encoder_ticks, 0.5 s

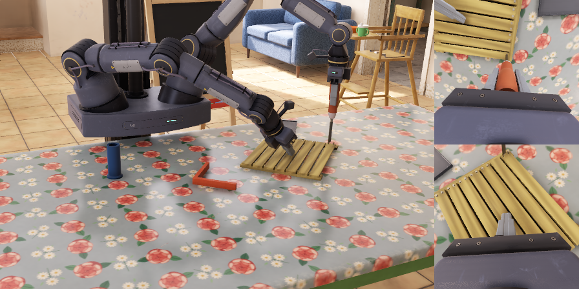R joints -37 94 13 41 12 41 105, 444 376 791, -15 63 -76, 97 23 0, 0. L joints 26 29 -23 78 -3 61 3, 406 560 935, 0 0 -100, -73 69 0, 34. Torso joints 507. Base. Camera 1851 -559 1446, -84 40 -36, 42 91 2
1626,3119,2201,2513,2183,2516,3243,0,2341,2378,1781,2931,2011,2740,2079,34,507,0,0,2048

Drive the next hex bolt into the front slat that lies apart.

1624,3125,2199,2509,2182,2517,3244,0,2340,2372,1780,2936,2010,2739,2078,0,507,0,0,2048
